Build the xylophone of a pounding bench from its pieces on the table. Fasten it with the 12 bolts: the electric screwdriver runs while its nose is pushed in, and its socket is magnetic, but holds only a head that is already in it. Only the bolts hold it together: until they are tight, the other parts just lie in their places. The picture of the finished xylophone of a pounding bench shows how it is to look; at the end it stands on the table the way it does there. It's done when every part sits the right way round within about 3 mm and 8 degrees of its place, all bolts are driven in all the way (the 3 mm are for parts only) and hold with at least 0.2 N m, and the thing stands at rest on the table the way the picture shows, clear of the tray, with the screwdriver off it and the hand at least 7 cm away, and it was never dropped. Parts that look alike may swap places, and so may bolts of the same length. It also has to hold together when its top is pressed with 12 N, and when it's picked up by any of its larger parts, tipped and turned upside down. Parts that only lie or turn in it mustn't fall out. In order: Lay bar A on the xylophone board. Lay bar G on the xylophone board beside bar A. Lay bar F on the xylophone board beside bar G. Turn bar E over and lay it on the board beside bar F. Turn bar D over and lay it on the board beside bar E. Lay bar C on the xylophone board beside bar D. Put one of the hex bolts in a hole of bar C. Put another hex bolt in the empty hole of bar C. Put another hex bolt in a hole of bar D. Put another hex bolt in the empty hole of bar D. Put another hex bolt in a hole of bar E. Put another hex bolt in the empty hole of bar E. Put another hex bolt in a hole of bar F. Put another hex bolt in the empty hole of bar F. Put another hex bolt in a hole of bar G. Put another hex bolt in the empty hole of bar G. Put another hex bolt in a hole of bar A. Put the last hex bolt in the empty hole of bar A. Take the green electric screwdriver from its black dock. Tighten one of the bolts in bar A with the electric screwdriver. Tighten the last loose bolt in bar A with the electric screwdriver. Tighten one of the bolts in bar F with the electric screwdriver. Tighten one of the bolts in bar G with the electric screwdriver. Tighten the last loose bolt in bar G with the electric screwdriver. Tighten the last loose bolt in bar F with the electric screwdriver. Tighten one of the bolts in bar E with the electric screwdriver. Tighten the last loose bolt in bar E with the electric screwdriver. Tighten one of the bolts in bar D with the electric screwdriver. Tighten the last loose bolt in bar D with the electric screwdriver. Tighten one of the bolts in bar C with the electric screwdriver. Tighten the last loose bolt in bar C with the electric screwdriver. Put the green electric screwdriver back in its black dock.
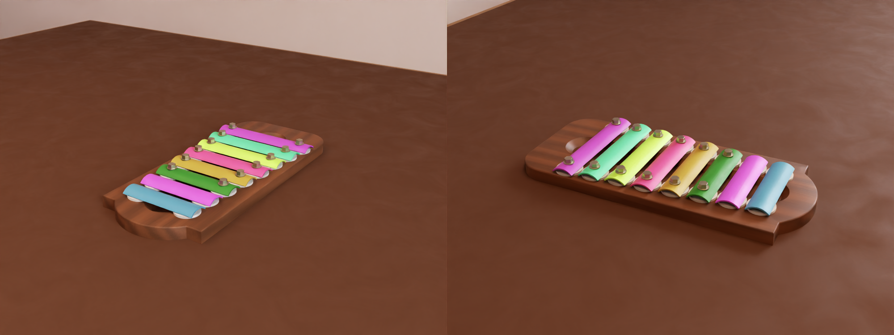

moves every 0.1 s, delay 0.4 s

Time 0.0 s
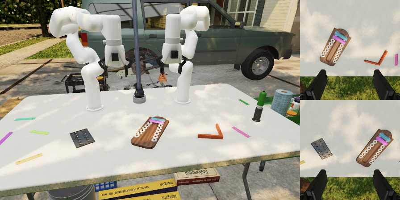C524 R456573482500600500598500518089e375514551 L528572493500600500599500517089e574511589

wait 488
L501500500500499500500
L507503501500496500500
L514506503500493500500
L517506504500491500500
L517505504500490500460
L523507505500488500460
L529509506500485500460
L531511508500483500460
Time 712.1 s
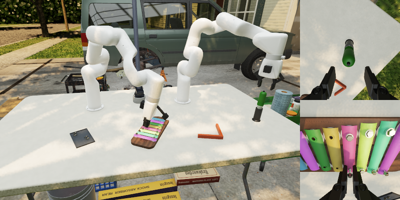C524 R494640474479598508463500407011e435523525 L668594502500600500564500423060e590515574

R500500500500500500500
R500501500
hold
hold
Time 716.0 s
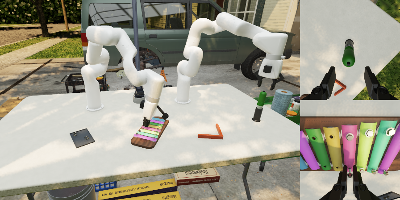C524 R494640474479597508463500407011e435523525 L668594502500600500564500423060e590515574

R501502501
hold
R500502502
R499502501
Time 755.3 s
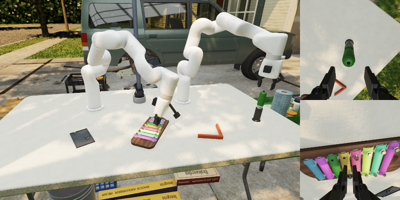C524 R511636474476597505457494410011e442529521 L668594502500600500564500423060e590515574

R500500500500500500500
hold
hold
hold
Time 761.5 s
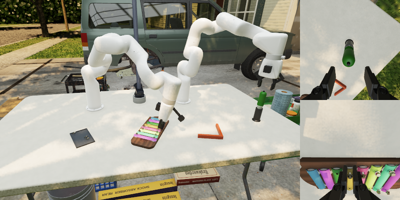C524 R515642473479598508464500407011e446534517 L668594502500600500564500423060e590515574

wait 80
R500500500500500500514
R500500500500500500506
hold
hold
hold
hold
R500498500
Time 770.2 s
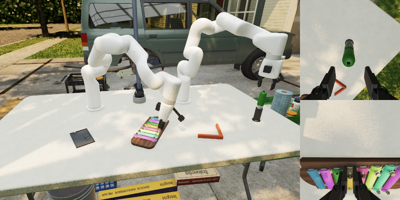C524 R515642473479598508464500407011e446534517 L668594502500600500564500423060e590515574

R500493500
R498488500500501500500
R493486502499504501500
R483488504498507502500
R472490508496511502500
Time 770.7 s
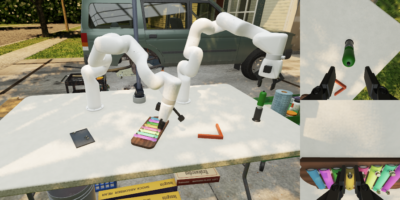C524 R515642473479598508464500407017e446534517 L668594502500600500564500423060e590515574

R463493509494515502500
R461496510494516503500
R461497509493516503500
R461496508492516503500
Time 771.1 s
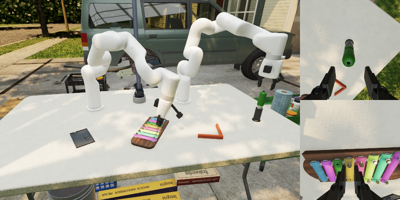C524 R512637474479597508458498409017e442530520 L668594502500600500564500423060e590515574

R463496508492515503500
R464497505492515503500
R462498504491515503500
R465498504491514503500
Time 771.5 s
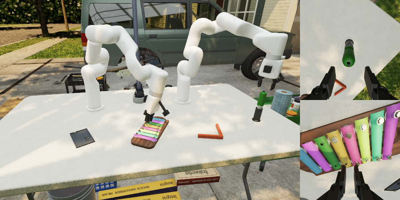C524 R495634478476597503438488422017e432520527 L668594502500600500564500423060e590515574

R467498504490514503500
R465499501489514503500
R465499500489513503500
R464499500489513503500
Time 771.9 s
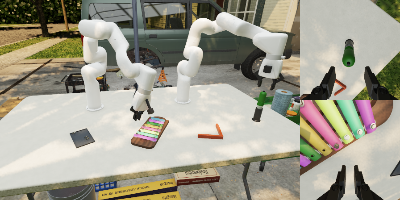C524 R478633481472596497423476442017e422514534 L668594502500600500564500423060e590515574

R464500499488513502500
R467501498488513502500
R468500497487512502500
R469499496487511502500
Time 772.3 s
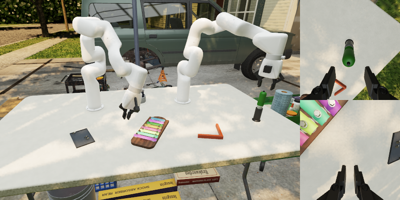C524 R463633482467594488414465464017e413511539 L668594502500600500564500423060e590515574

R470500496487511502500
R470500495486511502500
R470501495485511502500
R472501493485510501500
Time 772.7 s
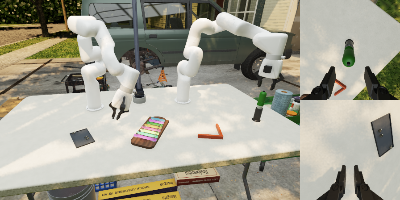C524 R448632482461589478410458489017e405510543 L668594502500600500564500423060e590515574

R472501493485509501500
R470501493485509501500
R469502494484508501500
R469501493483508500500
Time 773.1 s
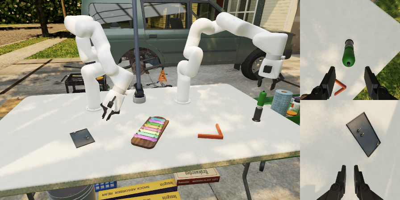C524 R434633480454582467411456513017e400509546 L668594502500600500564500423060e590515574

R470501493483508500500
R470502492484507500500
R471503491484506500500
R470503490483506500500
